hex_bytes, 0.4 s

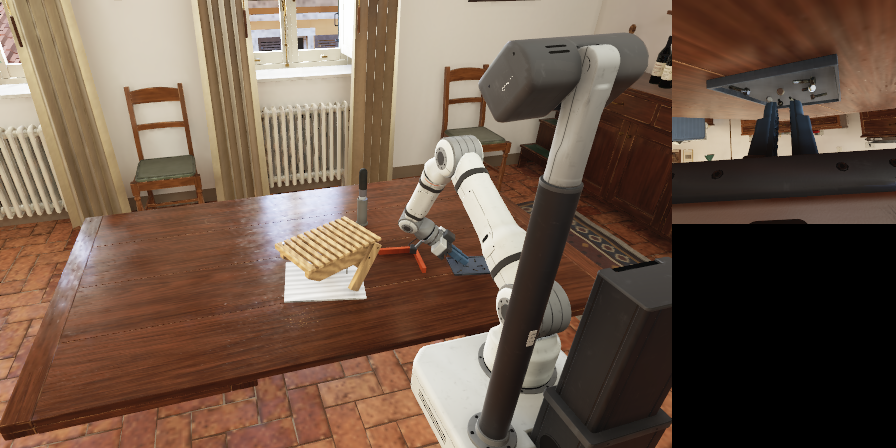R 419 844 1210, 80 58 -16, 20 0 98, 10. Base. Camera 874, 0 50 86, 100 0 0

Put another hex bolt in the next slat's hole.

8597FD83B8E47FC8A5E79800800800
